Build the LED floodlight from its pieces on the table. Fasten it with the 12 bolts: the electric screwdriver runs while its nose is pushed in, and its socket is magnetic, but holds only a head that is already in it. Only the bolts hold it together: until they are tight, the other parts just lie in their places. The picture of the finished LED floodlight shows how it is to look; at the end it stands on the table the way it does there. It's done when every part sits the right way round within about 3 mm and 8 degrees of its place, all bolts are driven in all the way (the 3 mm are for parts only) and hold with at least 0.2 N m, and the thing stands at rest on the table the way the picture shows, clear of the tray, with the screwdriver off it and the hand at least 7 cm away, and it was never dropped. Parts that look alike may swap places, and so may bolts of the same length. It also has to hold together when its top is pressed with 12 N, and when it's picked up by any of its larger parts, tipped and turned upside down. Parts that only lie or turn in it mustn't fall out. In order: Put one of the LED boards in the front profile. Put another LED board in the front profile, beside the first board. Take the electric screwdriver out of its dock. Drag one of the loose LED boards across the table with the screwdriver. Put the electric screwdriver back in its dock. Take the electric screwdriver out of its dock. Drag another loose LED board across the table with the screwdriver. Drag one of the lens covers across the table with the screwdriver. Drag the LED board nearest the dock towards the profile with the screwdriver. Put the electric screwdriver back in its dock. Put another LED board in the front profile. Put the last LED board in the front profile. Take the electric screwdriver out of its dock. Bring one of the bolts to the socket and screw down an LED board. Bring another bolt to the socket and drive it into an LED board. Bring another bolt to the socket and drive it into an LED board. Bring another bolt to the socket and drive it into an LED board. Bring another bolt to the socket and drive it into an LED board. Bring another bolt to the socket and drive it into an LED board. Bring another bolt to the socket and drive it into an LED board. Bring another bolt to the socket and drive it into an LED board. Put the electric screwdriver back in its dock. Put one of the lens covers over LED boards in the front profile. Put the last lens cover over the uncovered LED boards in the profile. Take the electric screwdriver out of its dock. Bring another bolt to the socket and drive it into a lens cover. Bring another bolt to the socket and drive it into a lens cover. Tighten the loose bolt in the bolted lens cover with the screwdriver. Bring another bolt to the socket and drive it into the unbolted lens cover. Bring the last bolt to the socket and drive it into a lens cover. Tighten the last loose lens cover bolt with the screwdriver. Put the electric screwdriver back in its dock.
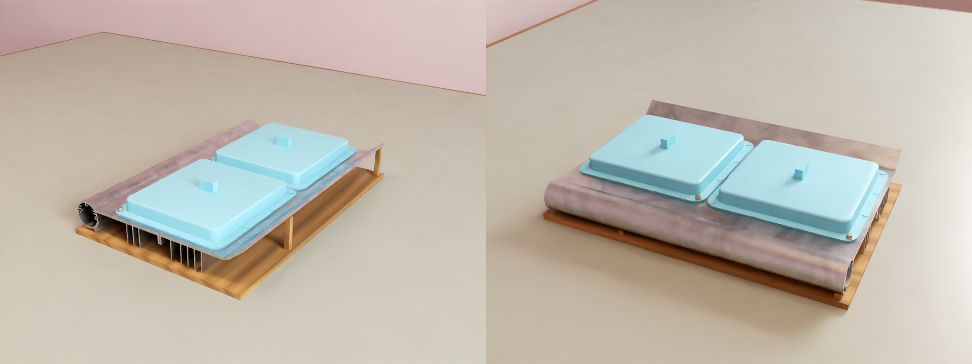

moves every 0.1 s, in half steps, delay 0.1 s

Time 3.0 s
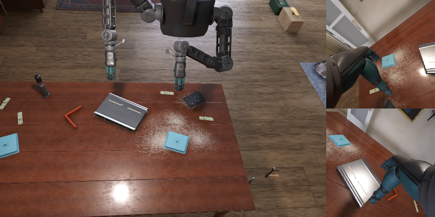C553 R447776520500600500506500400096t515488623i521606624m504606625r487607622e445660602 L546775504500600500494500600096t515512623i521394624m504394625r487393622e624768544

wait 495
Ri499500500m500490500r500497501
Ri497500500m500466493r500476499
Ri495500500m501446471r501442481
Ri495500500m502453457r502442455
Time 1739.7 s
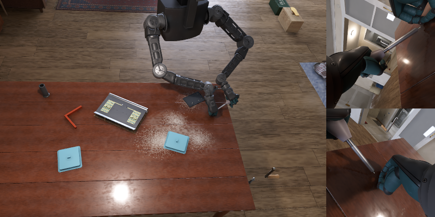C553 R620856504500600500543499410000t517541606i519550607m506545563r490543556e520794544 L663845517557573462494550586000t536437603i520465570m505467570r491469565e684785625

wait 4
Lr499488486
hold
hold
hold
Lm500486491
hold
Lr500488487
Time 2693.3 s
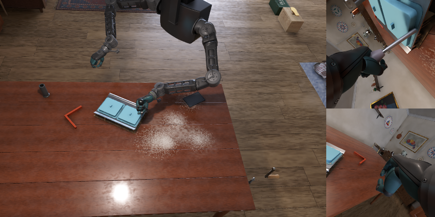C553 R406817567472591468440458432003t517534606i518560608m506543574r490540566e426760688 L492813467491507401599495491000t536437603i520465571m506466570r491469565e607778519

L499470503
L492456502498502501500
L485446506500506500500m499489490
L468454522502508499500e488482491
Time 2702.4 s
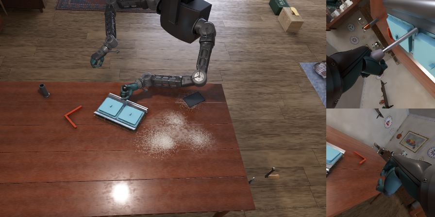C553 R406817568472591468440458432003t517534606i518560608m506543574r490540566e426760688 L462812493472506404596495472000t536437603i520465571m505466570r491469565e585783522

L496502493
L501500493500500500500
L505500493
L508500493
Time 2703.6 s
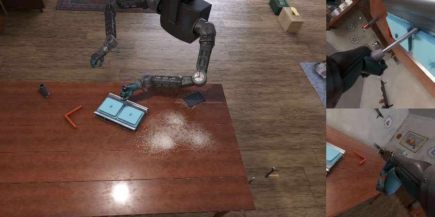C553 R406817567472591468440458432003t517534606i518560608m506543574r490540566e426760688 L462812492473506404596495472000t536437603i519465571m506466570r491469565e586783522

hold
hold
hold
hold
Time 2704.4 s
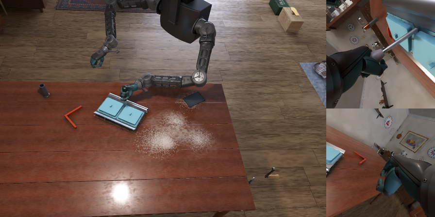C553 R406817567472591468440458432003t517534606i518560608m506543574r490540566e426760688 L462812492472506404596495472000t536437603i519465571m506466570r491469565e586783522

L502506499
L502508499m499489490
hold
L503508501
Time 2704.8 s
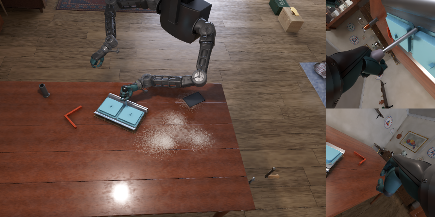C553 R406817567472591468440458432003t517534606i518560608m506543574r490540566e426760688 L462812491472506404596495472000t536437603i519465571m505466570r491469565e585783522

hold
hold
L501506502m500489490
hold
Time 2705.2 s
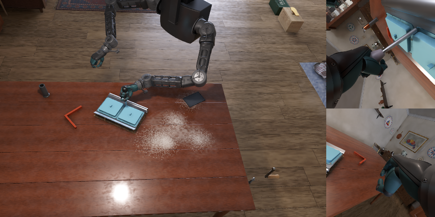C553 R406817567472591468440458432003t517534606i518560608m506543574r490540566e426760688 L462813491472506404596495472000t536437603i519465571m505466570r491469565e586784523

Lr499490488
hold
hold
hold
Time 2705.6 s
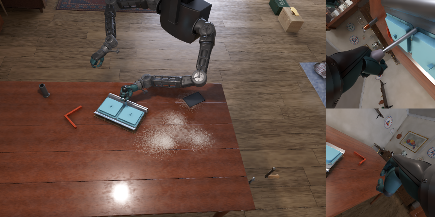C553 R406817567472591468440458432003t517534606i518560608m506543574r490540566e426760688 L461813491472506404596495472000t536437603i519465571m505466570r491469565e585784523

Li502491486
hold
Lm501489489
hold
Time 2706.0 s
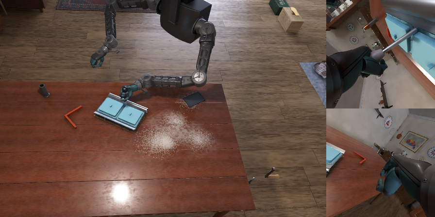C553 R406817567472591468440458432003t517534606i518560608m506543574r490540566e426760688 L462813491472506404596495472000t536437603i520465571m505466570r491469565e585784523

L503506501
hold
hold
L501506502
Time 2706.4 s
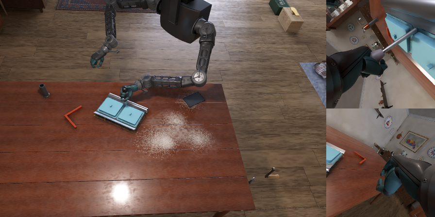C553 R406817567472591468440458432003t517534606i518560608m506543574r490540566e426760688 L462813491472506404596495472000t536437603i520465571m506466570r491469565e586784523

Lm500489490
hold
L503506501
hold
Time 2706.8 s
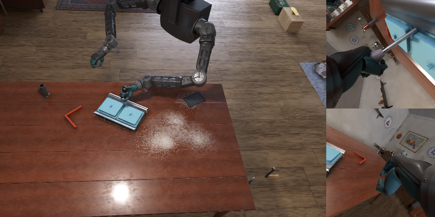C553 R406817567472591468440458432003t517534606i518560608m506543574r490540566e426760688 L462813491472506404596495472000t536437603i520465571m506466570r491469565e585784523

hold
L501506502m499489490
L500506500r499490488
hold
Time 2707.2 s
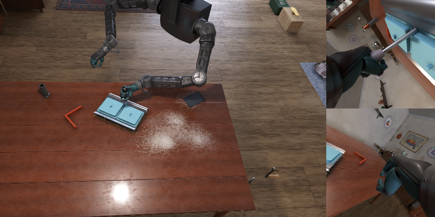C553 R406817567472591468440458432003t517534606i518560608m506543574r490540566e426760688 L462813491472506404596495472000t536437603i520465571m505466570r491469565e585784523

L503506501
hold
hold
hold
hold
Lm500489490
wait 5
Lr500490488
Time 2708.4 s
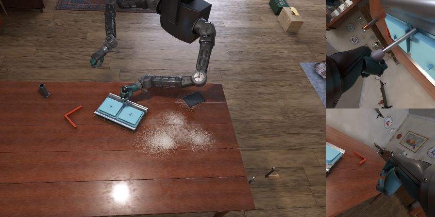C553 R406817567472591468440458432003t517534606i518560608m506543574r490540566e426760688 L462813491472507404596495472000t536437603i520465571m506466570r491469565e585784523

Lm501489490
hold
hold
hold
hold
hold
Lm500489489
Lr499490488
hold
Lm499489490
hold
hold
hold
hold
hold
Li501491486
hold
hold
hold
hold
Lm500489490
hold
hold
hold
hold
Li502491486
hold
Lm501489489
hold
hold
hold
hold
Lm500489490
hold
hold
hold
hold
hold
Lm499489490
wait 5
L503498501
L503490501
L503486501
L500478500m500489489
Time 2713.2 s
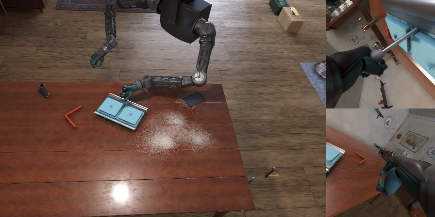C553 R406817568472591468440458432003t517534606i518560608m506543574r490540566e426760688 L462813491472507404596495472000t536437603i520465571m505466571r491469565e586784523

L499466498
L498468496
L499480498
hold
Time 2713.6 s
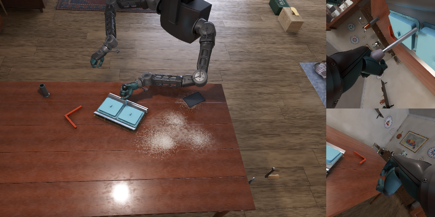C553 R406817568472591468440458432003t517534606i518560608m506543574r490540566e426760688 L462807491472505404596495472000t536437603i520465571m505466570r491469565e586782521

hold
hold
hold
hold
Li501491485
hold
hold
Lr499490488
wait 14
Li502491486
hold
Lm501489490
hold
Lm500489490
hold
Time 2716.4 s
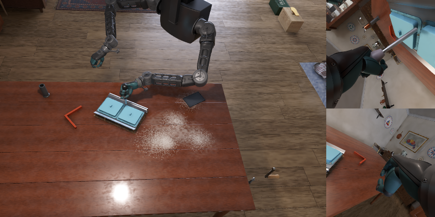C553 R406817568472591468440458432003t517534606i518560608m506543574r490540566e426760688 L462807491472506404596495472000t536437603i520465571m505466571r491469565e586782521

Li501491486
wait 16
Li502491486m499489490
hold
hold
hold
hold
hold
hold
hold
hold
hold
L499498498m500489489
L499490498
L498478501e500486491
L500468500
L499460498i501491486
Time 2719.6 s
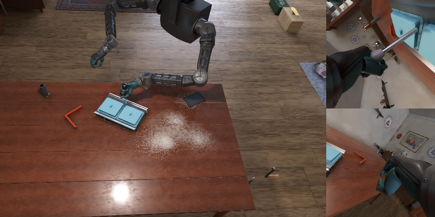C553 R406817568472591468440458432003t517534606i518560608m506543574r490540566e426760688 L462805492472506404596495472000t536437603i520465571m505466570r491469565e586781521

L500448500
L500440500
L500446500
L501458497
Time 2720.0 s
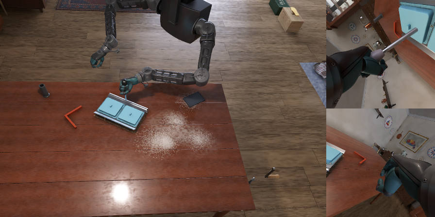C553 R406817568472591468440458432003t517534606i518560608m506543574r490540566e426760688 L462793491472506404596495472000t536437603i519465571m505466570r491469565e587775518

L500478500e501484493
hold
Lm500489490
hold
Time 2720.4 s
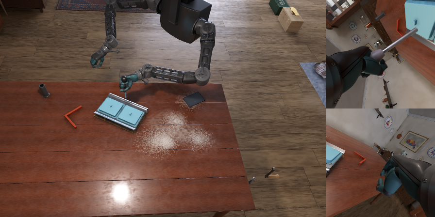C553 R406817568472591468440458432003t517534606i518560608m506543574r490540566e426760688 L462789491472506404596495472000t536437603i519465571m505466570r491469565e587773517

hold
hold
hold
Li502491486
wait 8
L500498500500500500500
L504486498500492500500
L507468496500482500500
L526462488500478500500
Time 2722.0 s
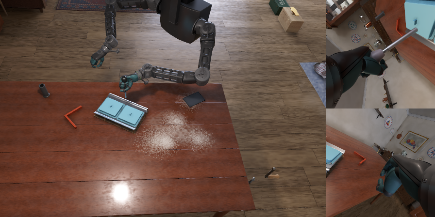C553 R406817568472591468440458432003t517534606i518560608m506543574r490540566e426760688 L463787491476505403597495476000t536437603i520465571m505466570r491469565e585773517

L552472474502476499500
L574486460502478499500i501491486
L583494451500482500500e556486490
L586498449500482500500
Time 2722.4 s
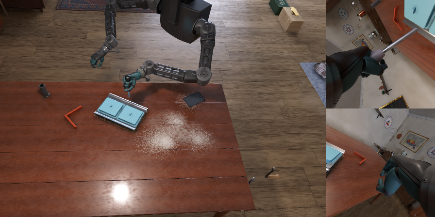C553 R406817568472591468440458432003t517534606i518560608m506543574r490540566e426760688 L475783485492505400599494491000t536437603i520465571m505466570r491469565e594771515

L588498448502482499500
L588500448503482501500
L589498445501482502500e566480501
L589500445500482500500
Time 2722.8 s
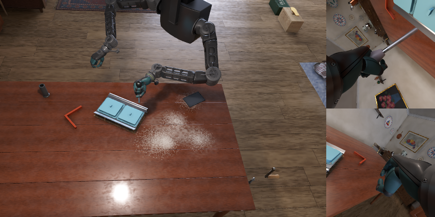C553 R406817568472591468440458432003t517534606i518560608m506543574r490540566e426760688 L492782475503505400600495503000t536437603i519465571m505466570r491469565e604769515

L587500446500482500500
L589502450502484499500
L590500449502484499500
L592500448500482500500
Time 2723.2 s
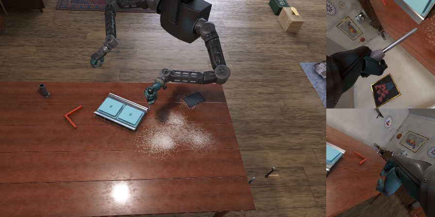C553 R406817568472591468440458432003t517534606i518560608m506543574r490540566e426760688 L514783463517505402599494516000t536437603i519465571m505466570r491469565e621764517

L590498449501482502500m500489489
L587494451501482502500i502491486e547470511
L587496451502482499500
L589496450502482499500
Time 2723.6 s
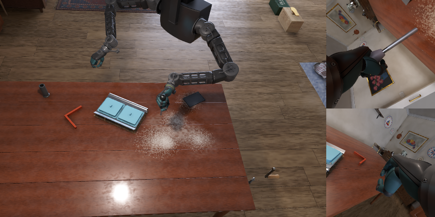C553 R406817568472591468440458432003t517534606i518560608m506543574r490540566e426760688 L534782452529505405596495529000t536437603i520465571m506466570r491469565e632759520

L590500451501482502500
L588500452501482502500
L587500451500484500500r500490487
L586498449500484500500
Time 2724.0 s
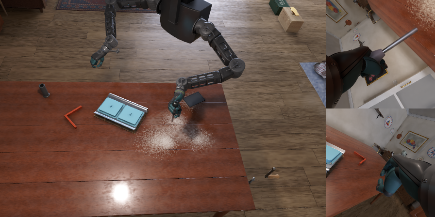C553 R406817568472591468440458432003t517534606i518560608m506543574r490540566e426760688 L552782443540505409592495540000t536437603i520465571m506466570r491469565e638755522

L588498448503482501500
L587496451503482501500
L589494450500482500500r499490488
L589496450500482500500i501491486
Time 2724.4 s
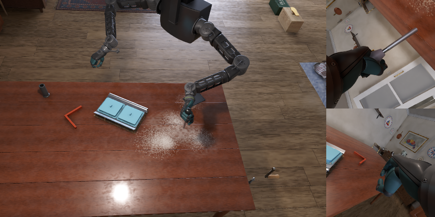C553 R406817568472591468440458432003t517534606i518560608m506543574r490540566e426760688 L571782432552505414586495551000t536437603i520465571m506466570r491469565e644752525

L589500450501482502500m500489490
L591500450501482502500
L591498453503484501500
L591498453502484499500
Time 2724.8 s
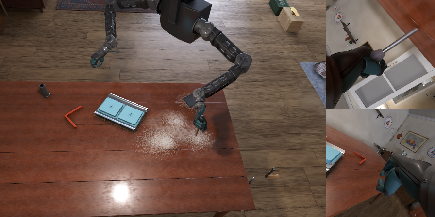C553 R406817568472591468440458432003t517534606i518560608m506543574r490540566e426760688 L593782420564505423577495564000t536437603i519465571m506466570r491469565e648749528

L589498454500482500500
L589500454501482502500
L587500455501482502500
L591498453501482502500
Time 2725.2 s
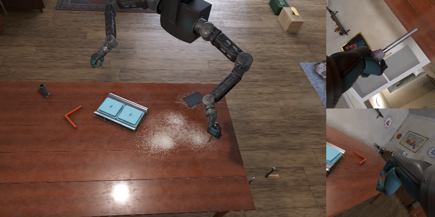C553 R406817568472591468440458432003t517534606i518560608m506543574r490540566e426760688 L613782411573505432568495573000t536437603i519465571m506466570r491469565e648749528

L591498450501484502500
L590498449500484500500
L585500452500482500500e475508484
L571500459501486502500
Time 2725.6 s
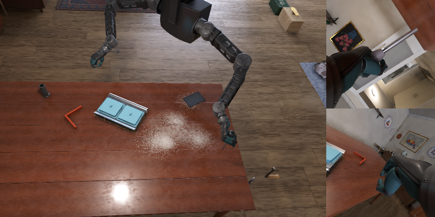C553 R406817568472591468440458432003t517534606i518560608m506543574r490540566e426760688 L633782400582505442558495581000t536437603i519465571m506466570r491469565e644751525

L555498470501490502500
L533500485r499490488
L511500494
hold
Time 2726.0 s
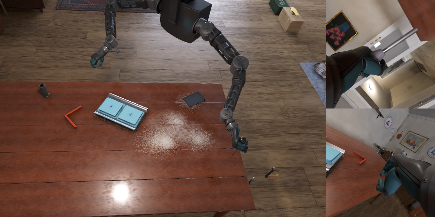C553 R406817568472591468440458432003t517534606i518560608m506543574r490540566e426760688 L643782395585505448552495585000t536437603i519465571m506466570r491469565e642752524

hold
Li502491486
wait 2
B500500499
B501501494
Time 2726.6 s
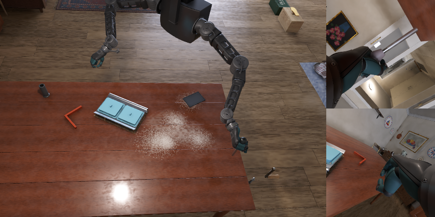C553 R406817568472591468440458432003t517534606i518560608m506543574r490540566e426760688 L643782395585505447553495585000t536437603i520465571m506466570r491469565e642752524

B502502488
B503503481
B503503474
Lm499489490 B504505468
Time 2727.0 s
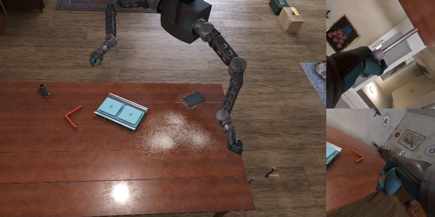C553 R402817574470591470436458436003t517534606i518560608m506543574r490540566e429760693 L630782389582505443557495582000t536437603i520465571m506466570r491469565e635752518

B505506462
B507507456
Li501491486 B507509450
B507510445
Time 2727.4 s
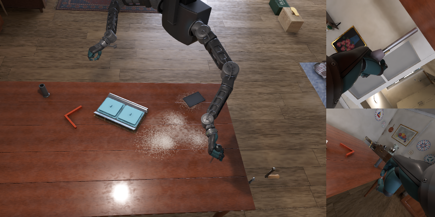C553 R395817591467591474429458444003t517534606i518560608m506543574r490540566e438760705 L597782378574505433567495574000t536437603i520465571m505466570r491469565e619752505

Lm500489490 B508511440
B508513436
B508515431
B509517428
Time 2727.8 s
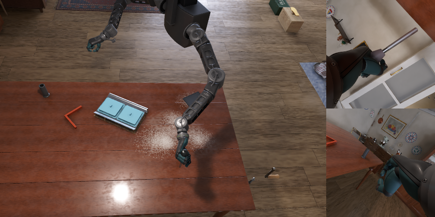C553 R391817616462591481419458459003t517534606i518560608m506543574r490540566e454760720 L548782369560505420580495560000t536437603i519465571m505466570r491469565e594752489

B508519424
B507520421
B507521419
B506522418
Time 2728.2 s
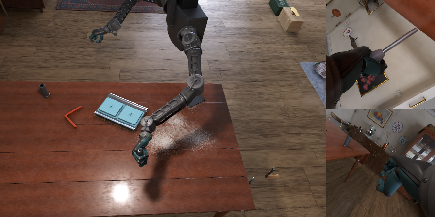C553 R393817647459591490412458479003t517534606i518560608m506543574r490540566e479760733 L489783369540505408592494540000t536437603i519465571m505466570r491469565e561752475

B504523416
B502524414
B501524414
B500524415
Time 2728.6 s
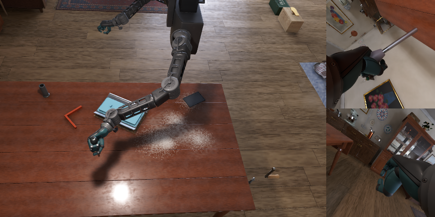C553 R404817674458591499409458499003t517534606i518560608m506543574r490540566e502760739 L436783382518505402598494518000t536437603i519465571m505466570r491469565e534752470

B498524416
Lm500489490 B496523416
B495522418
Li502491486 B494521420
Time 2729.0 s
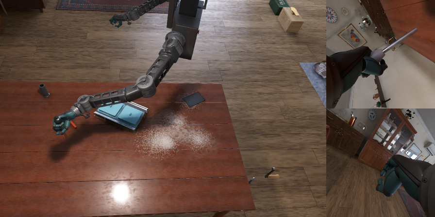C553 R426817700459591510412458522003t517534606i518560608m506543574r490540566e537760738 L383782410493505400600494493000t536437603i519465571m505466570r491469565e500752471

B493520423
B493518426
B492516430
B492514434
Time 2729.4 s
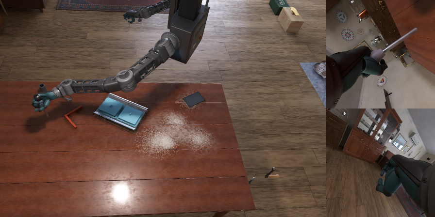C553 R456817721463591520420458543003t517534606i518560608m506543574r490540566e578760728 L341782451468505405595495468000t536437603i520465571m505466570r491469565e466752482

B493512438
B493510443
B493509448
B493508454
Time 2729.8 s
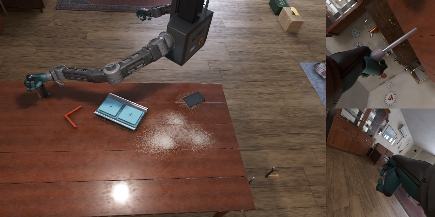C553 R478817731466591526428458555003t517534606i518560608m506543574r490540566e597760720 L323782482454505411588495454000t536437603i520465571m505467570r491469565e453752491

B494506459
B495505465
L498498501 B496504472
B497503479
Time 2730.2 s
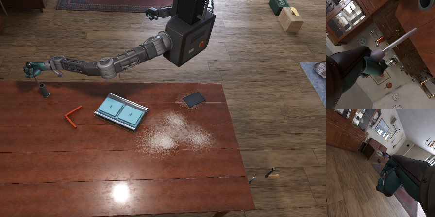C553 R496817736470591529435458563003t517534606i518560608m506543574r490540566e614760711 L313783507444505418582495443000t536437603i520465571m505467570r491469565e442752502

B498502485
B498501491
hold
hold
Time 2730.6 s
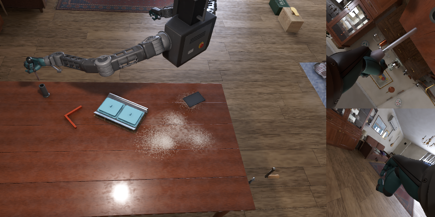C553 R503817737471591530438458566003t517534606i518560608m506543574r490540566e620760706 L310783516440505420580495440000t536437603i520465571m505467570r491469565e438752506

hold
hold
hold
hold
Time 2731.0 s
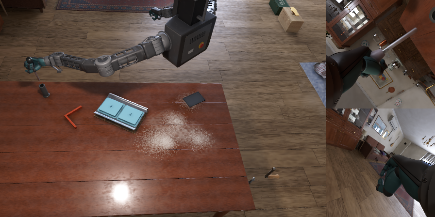C553 R502817737471591530438458566003t517534606i518560608m506543574r490540566e620760707 L310782516440505420580495440000t536437603i520465571m505467570r491469565e438752506

hold
Li501491486
hold
hold
L500500500500500500500
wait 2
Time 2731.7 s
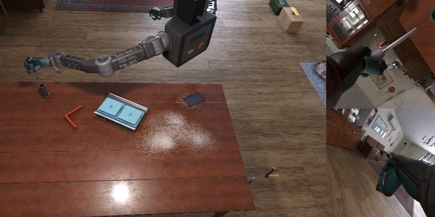C553 R502817737471591530438458566003t517534606i518560608m506543574r490540566e620760707 L310783516440504420580495440000t536437603i519465571m505467570r491469565e438752506

hold
hold
L499512498
L498530496502498499500
L499540498m500489491
